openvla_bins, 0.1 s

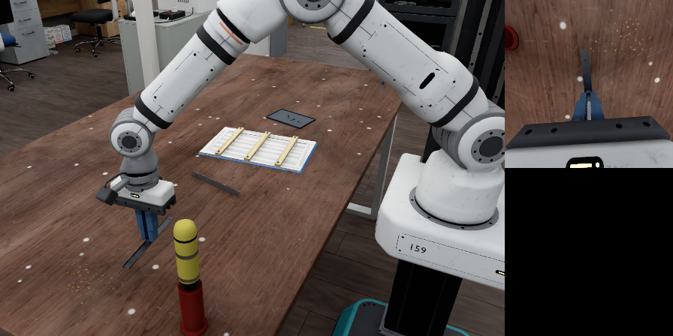R -205 131 843, 0 86 51, -94 -18 30, 7. Base. Camera 603, 0 -86 -51

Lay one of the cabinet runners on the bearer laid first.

138 120 139 128 149 141 0 128 128 128
